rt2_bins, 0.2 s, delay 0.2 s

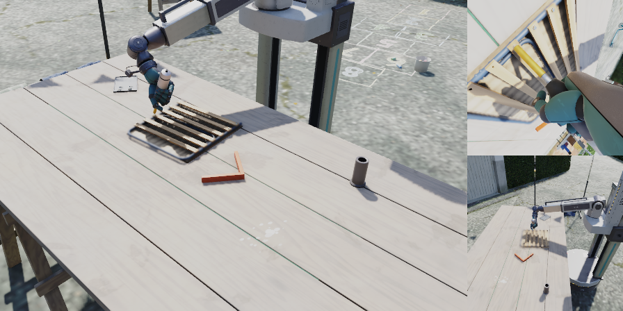R 721 65 98, 63 61 -48, -76 38 -52, 0, tips 36 65 102, 19 31 74, 6 29 74, -8 26 69, -21 27 69. Base. Camera 1573 1208 853, -61 -56 -56, -69 73 1

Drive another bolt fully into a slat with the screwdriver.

0 128 128 131 128 128 128 255 128 128 128 128 128 128 128 128 128 128 128 128 128 128 128 128 128 128
